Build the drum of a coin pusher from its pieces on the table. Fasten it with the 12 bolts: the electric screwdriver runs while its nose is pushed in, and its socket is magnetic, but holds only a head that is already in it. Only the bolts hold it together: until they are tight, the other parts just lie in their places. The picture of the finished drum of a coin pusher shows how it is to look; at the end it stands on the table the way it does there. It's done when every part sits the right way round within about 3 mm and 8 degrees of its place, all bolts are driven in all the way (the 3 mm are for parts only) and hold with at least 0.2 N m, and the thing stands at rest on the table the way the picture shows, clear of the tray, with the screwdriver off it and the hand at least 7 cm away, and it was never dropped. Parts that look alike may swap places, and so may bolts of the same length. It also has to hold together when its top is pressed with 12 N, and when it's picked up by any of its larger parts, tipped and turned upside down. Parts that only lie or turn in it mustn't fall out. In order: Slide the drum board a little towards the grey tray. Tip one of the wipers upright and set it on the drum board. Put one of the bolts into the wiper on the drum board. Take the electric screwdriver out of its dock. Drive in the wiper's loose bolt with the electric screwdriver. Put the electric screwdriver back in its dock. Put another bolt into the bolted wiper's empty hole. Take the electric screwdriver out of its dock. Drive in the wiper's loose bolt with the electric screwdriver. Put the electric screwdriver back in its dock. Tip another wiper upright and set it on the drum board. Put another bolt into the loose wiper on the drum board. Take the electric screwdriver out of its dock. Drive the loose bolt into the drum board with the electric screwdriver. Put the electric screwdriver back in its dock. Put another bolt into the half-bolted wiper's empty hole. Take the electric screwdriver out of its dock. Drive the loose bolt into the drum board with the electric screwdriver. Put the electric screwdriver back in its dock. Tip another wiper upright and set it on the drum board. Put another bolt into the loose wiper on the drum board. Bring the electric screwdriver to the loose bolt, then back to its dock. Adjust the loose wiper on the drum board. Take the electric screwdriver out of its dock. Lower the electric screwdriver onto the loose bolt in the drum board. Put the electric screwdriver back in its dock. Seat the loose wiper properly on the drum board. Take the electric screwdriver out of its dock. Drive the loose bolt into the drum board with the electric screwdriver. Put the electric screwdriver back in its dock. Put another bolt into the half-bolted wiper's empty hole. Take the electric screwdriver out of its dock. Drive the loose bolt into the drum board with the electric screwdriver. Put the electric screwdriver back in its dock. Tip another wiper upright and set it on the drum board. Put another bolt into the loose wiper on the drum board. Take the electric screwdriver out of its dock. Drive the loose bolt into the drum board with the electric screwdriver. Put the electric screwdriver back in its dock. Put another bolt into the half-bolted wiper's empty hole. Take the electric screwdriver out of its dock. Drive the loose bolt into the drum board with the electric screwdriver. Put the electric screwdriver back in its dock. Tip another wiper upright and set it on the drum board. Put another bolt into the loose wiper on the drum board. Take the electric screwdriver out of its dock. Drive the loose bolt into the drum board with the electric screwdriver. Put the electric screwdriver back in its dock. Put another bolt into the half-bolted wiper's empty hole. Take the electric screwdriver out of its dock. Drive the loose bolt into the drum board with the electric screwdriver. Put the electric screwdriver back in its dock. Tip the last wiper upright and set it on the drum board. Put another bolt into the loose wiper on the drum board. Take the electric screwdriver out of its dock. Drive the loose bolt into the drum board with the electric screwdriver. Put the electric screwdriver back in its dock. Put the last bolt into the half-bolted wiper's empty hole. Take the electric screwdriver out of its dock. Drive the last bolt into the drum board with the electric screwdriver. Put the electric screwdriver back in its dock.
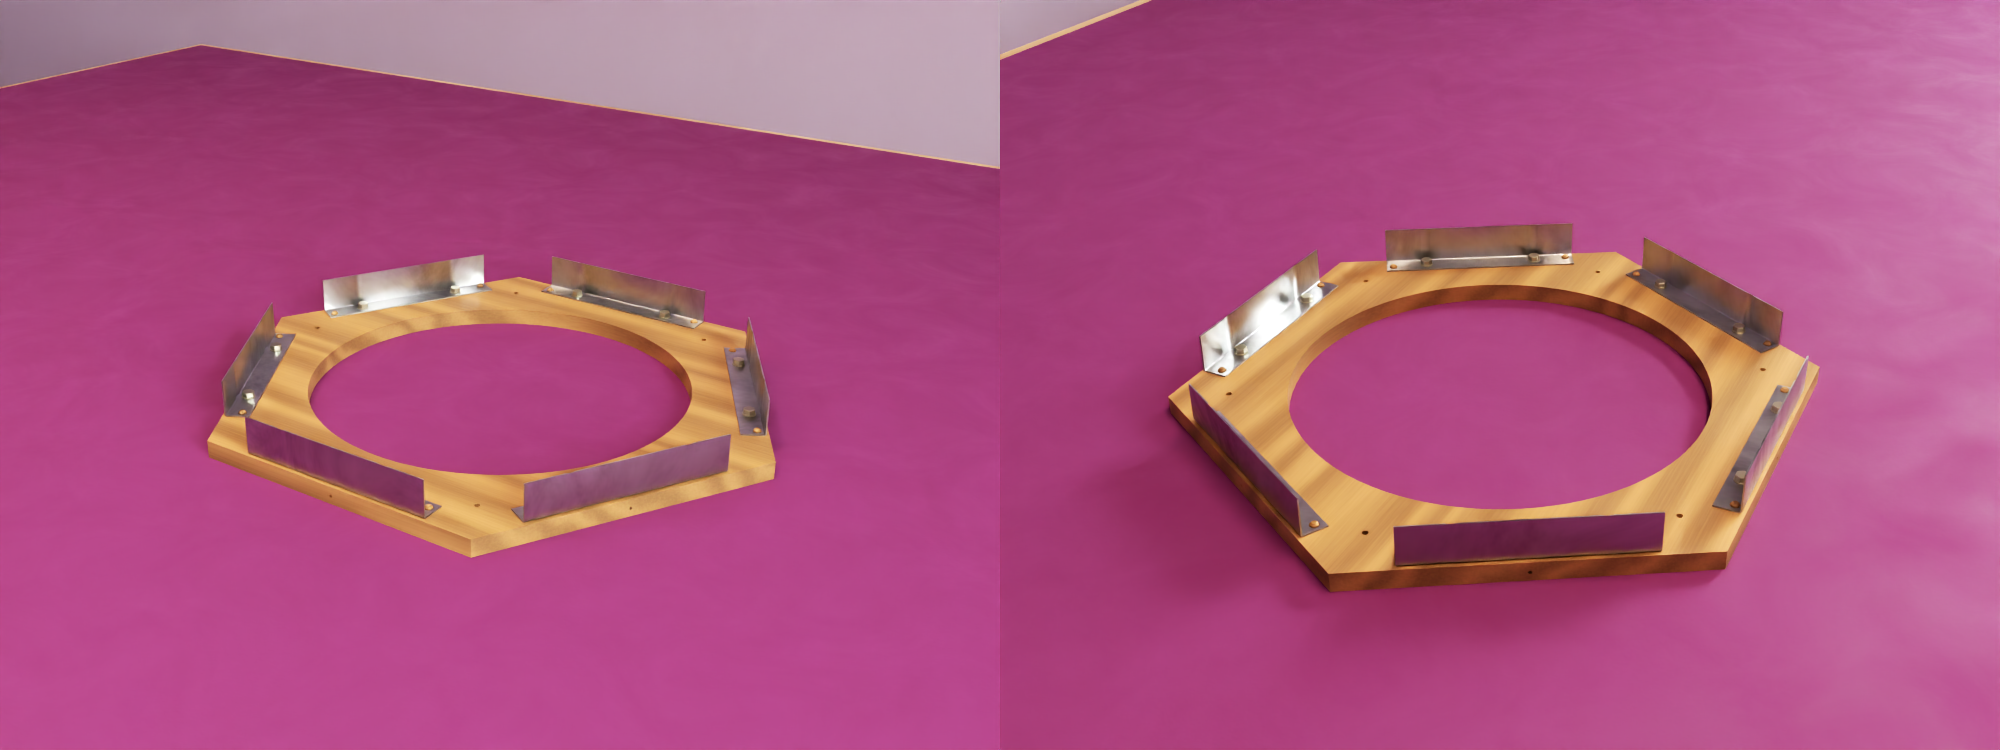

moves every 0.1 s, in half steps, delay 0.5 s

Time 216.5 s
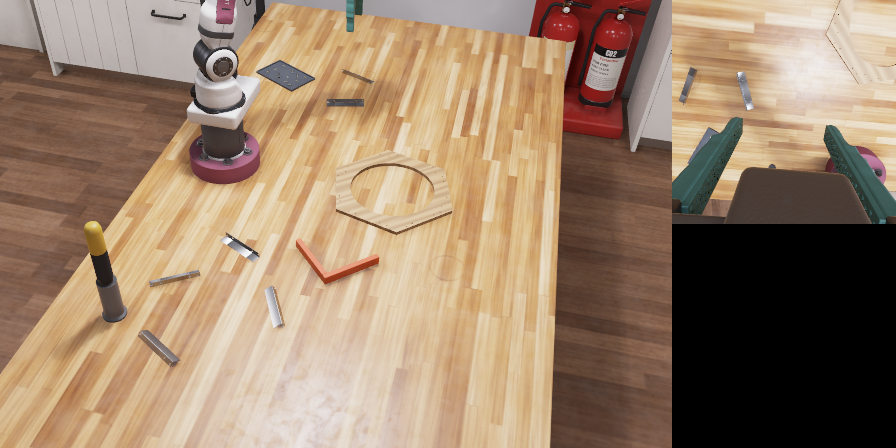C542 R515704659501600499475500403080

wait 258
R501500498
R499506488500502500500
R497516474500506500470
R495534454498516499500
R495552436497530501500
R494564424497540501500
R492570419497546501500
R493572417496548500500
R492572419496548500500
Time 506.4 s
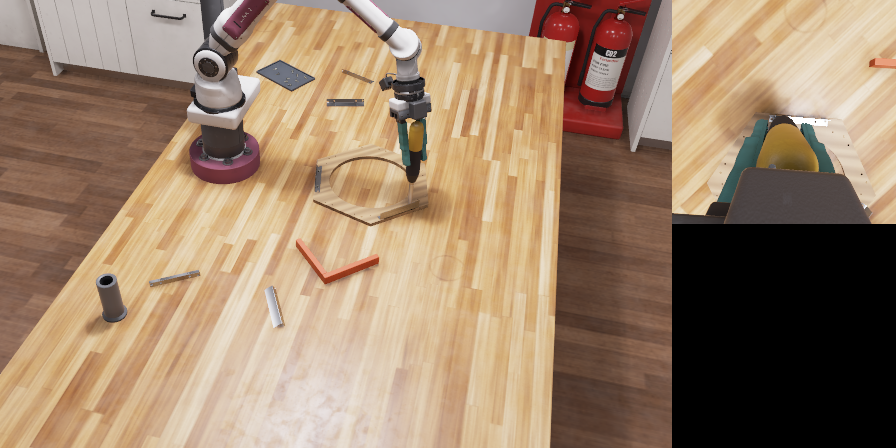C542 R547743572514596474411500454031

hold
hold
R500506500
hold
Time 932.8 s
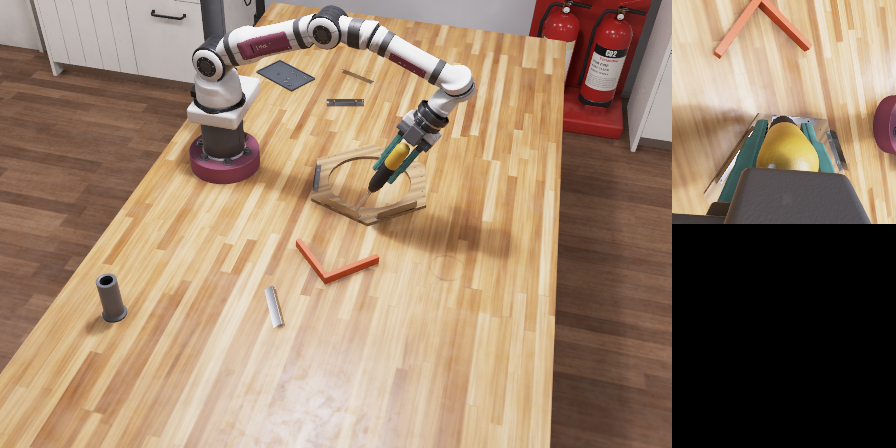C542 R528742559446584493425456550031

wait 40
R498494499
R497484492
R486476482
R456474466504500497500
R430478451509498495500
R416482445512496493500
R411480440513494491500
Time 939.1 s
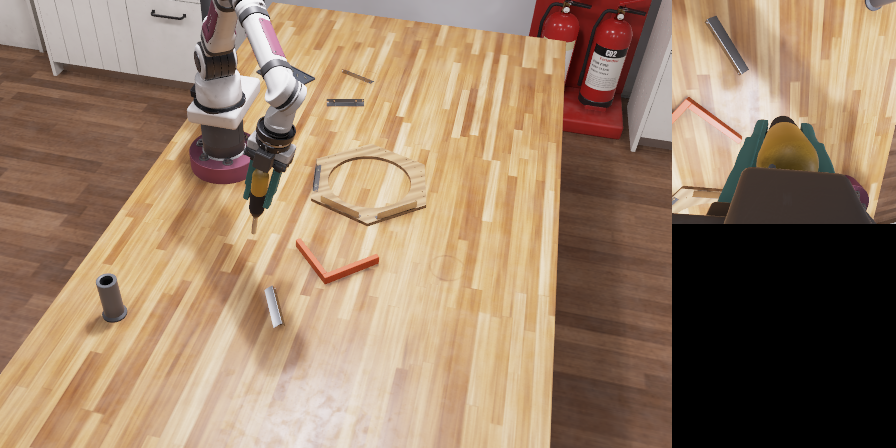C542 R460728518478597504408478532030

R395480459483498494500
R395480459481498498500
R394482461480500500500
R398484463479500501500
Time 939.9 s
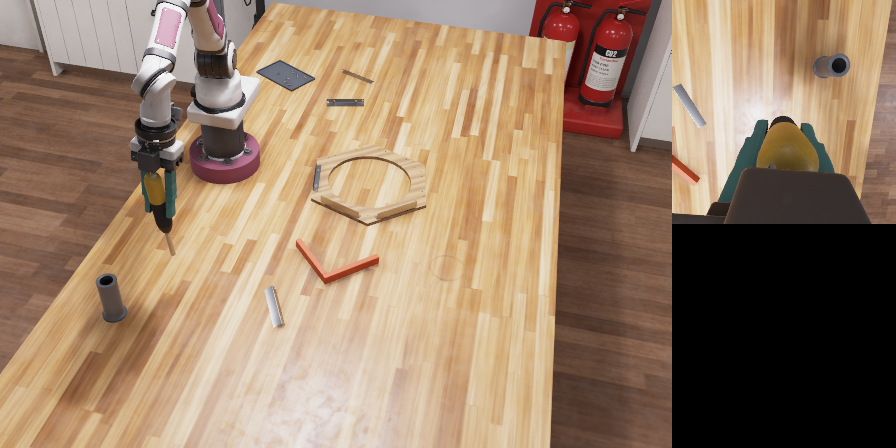C542 R418721502493599486405497530031

R471508482
R481518489
R492530494
R496542498
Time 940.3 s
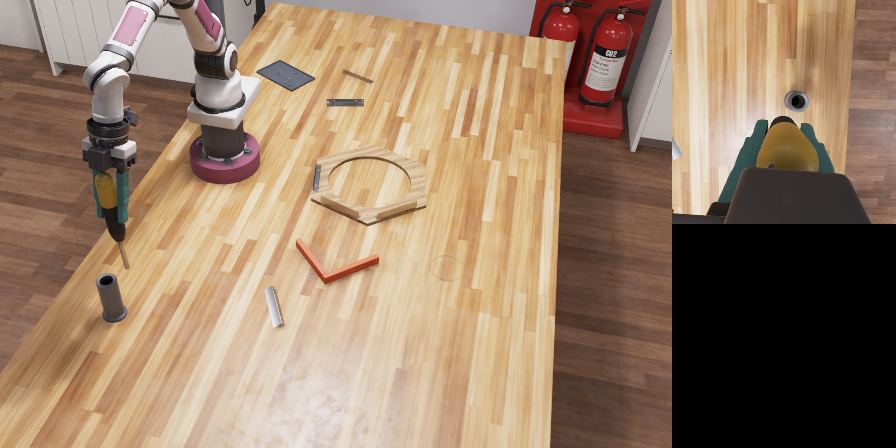C542 R400719495491596474405499531031

R500554500
R500562500
R500562500
R500556500
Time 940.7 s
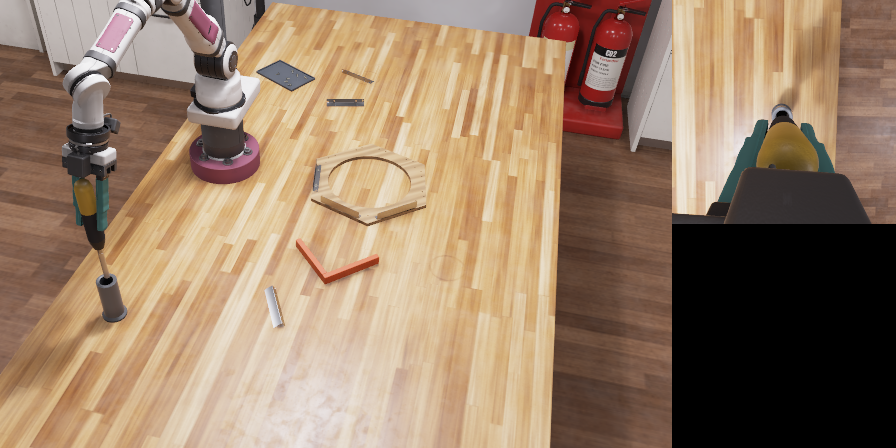C542 R394722492490596473405499532031

R502542501
R502530501
R502520501
R502516501500500500525
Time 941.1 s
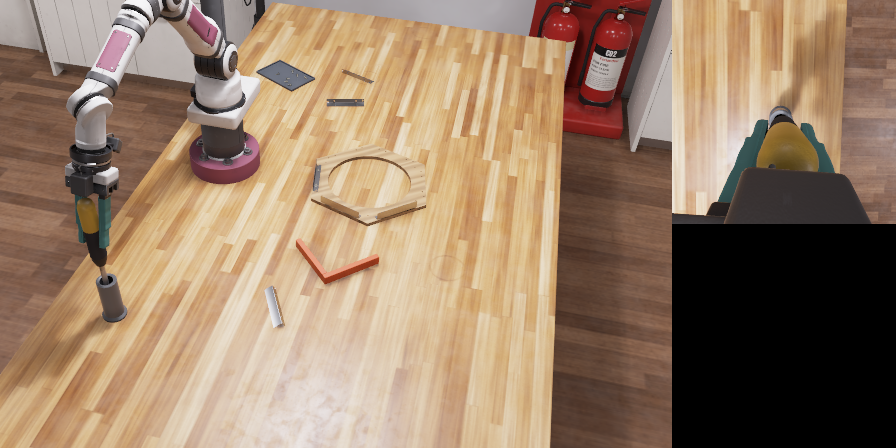C542 R394734492490596473405499532031

R500508500
R499502502
hold
hold
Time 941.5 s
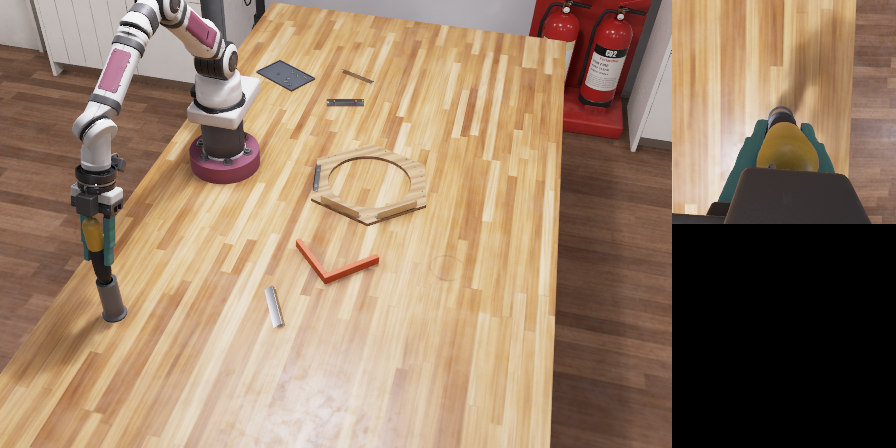C542 R394743492490596473405499532031

hold
hold
hold
hold
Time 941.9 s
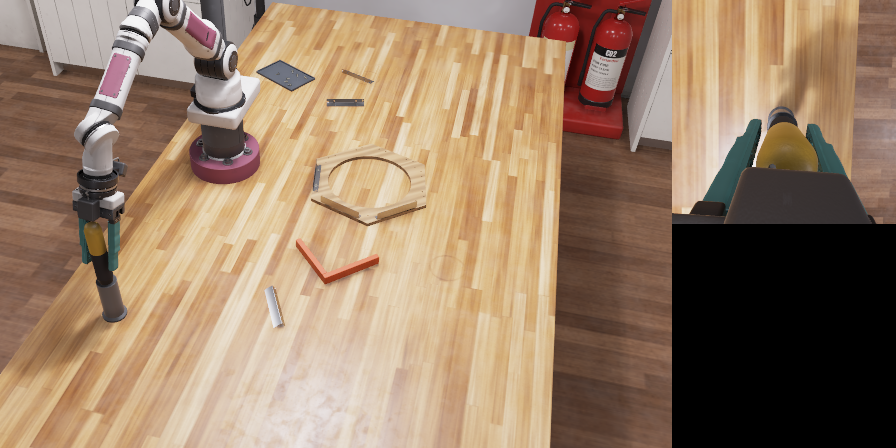C542 R394744492490596473405499532056

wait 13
R505498513
R511496532
R520494556
R528494577
R554494563
R586496528
R607498508502498501500
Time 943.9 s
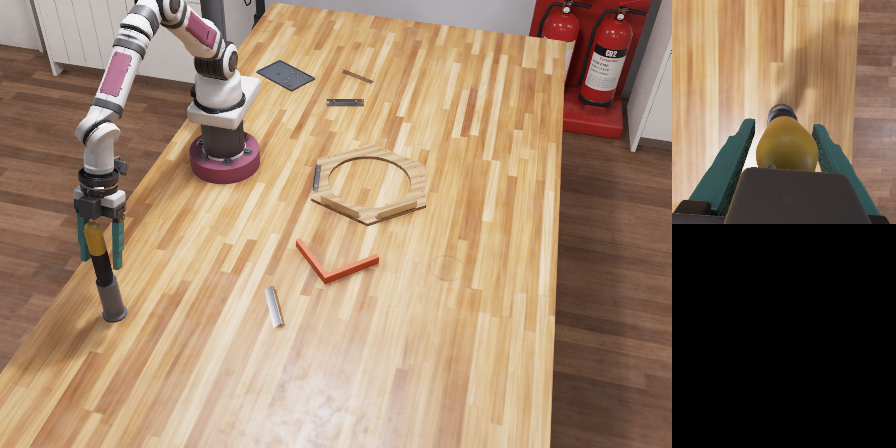C542 R395744495490596473405499531056

R610498510
R610502519503490499500
R612504526503482499500
R612506535504470500500
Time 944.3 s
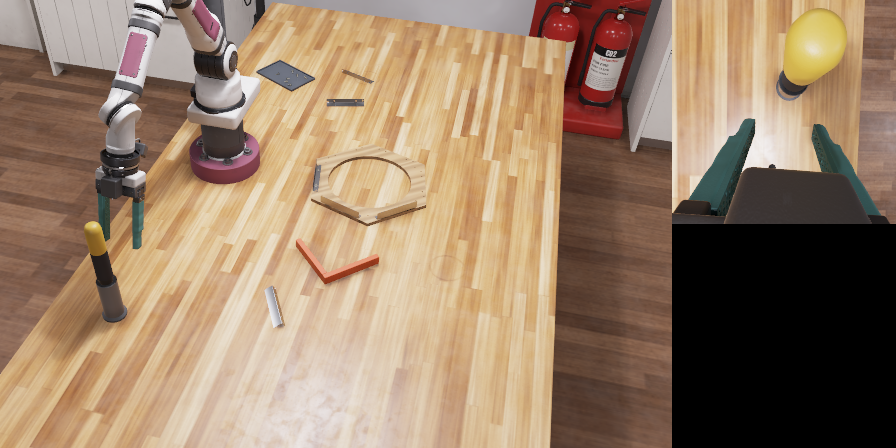C542 R406743506490596472405499532056

R606506542504460502500
R603508549504452502500
R603508553505446503460
R601510559505442503460
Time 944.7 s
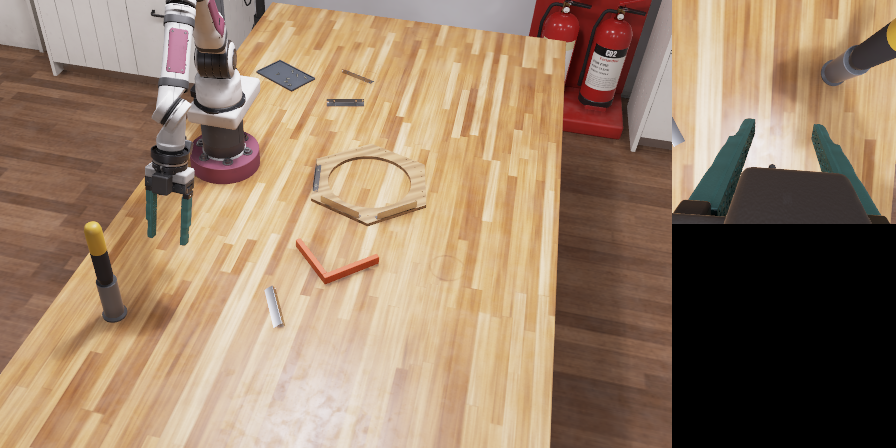C542 R429743509490596472403497525056

R597510566505436504460
R591510570505432504468
R587510574506430505500
R584510580506428507500
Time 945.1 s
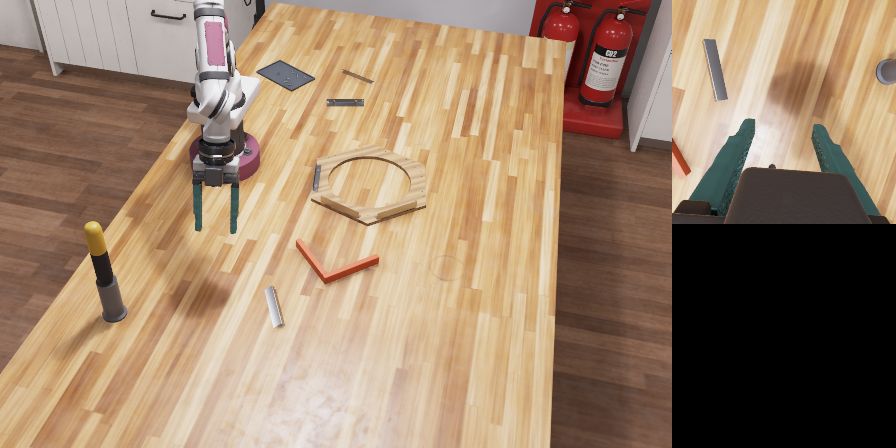C542 R450744519496596472400494494056

R581510582504426506500
R576512587504422506500
R571512589504420506500
R566514591504422506500
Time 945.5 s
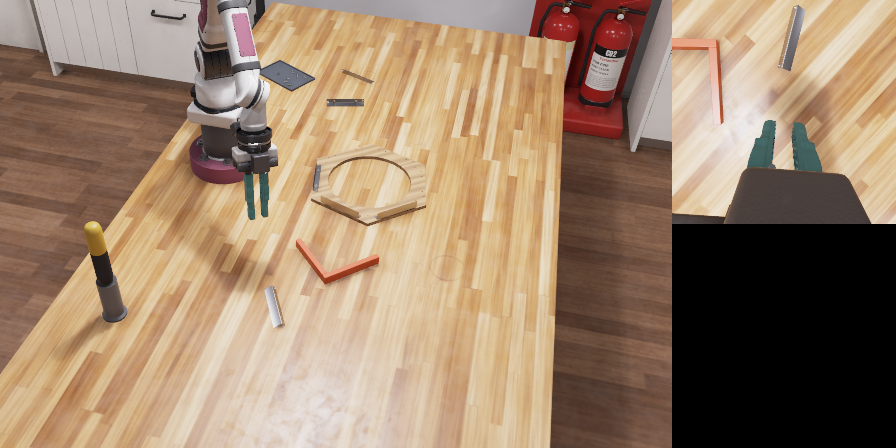C542 R469746532503597475414490450011

R562514593504422506500
R557512595502420505500
R552512595502420505500
R545512597502420505500
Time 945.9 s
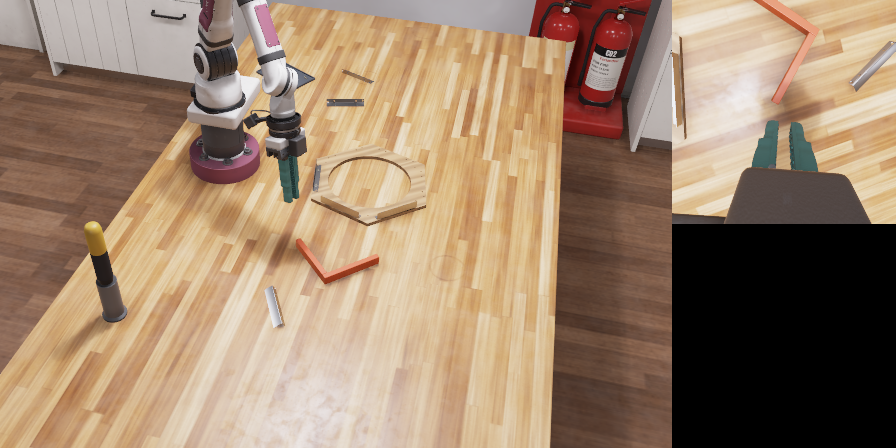C542 R484748549509597479452486413011

R542514599502420505500
R539514600500420504500
R536514601500422504500
R534512602500422504500
